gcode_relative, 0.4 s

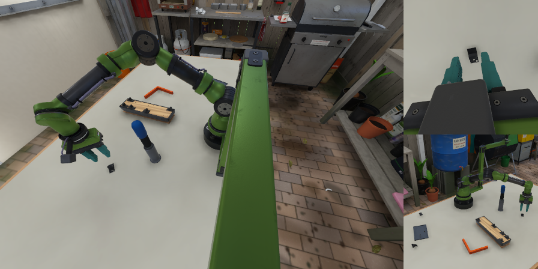R 442 260 75, 0 0 -100, -77 -64 0, 34. Camera -3 427 540, 14 -60 -78, -97 -23 0

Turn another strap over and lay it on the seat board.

G91 G1 X-8.5 Y9.9 Z-31.6 A0.0 B0.0 C1.0 S34.5
